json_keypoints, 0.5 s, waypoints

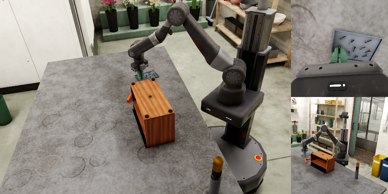R 230 -568 15, 0 -1 -100, -99 17 0, 6. Base. Camera 1167 478 867, -55 -60 -59, -69 72 -8
{"arm": {"points": [229.8, -566.9, 135.0, 242.5, -569.8, 15.0, 216.9, -565.3, 15.0]}, "base": [0.0, 0.0, 0.000]}

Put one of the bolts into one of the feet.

{"arm": {"points": [240.6, -532.7, 255.3, 297.6, -524.6, 149.5, 281.8, -513.9, 143.7]}, "base": [-0.1, 0.0, 0.000]}
